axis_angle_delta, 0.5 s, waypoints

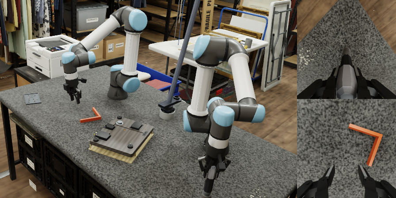R 458 -372 110, -12 5 -99, 2 100 5, 57. L 503 643 200, 0 0 -100, 75 -66 0, 32. Camera 1482 1122 1032, -67 -59 -44, -69 72 9

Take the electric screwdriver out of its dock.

right position: 4.0 -11.4 0.0; rotation: -0.05 0.39 -0.92 6.4; gripper: 5.2
left position: 0.0 0.0 0.0; rotation: -0.26 -0.94 -0.24 0.4; gripper: 2.2
